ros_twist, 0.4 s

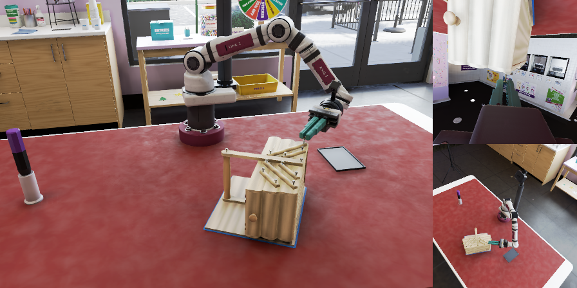R 417 222 173, 66 -74 -11, 74 67 -3, 6. Camera 1202 -152 570, -88 15 -45, 18 98 -2

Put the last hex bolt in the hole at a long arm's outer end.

twist: {linear: {x: 0.000, y: 0.002, z: -0.012}, angular: {x: 0.00, y: 0.00, z: 0.00}}
gripper: {position: 0.000}
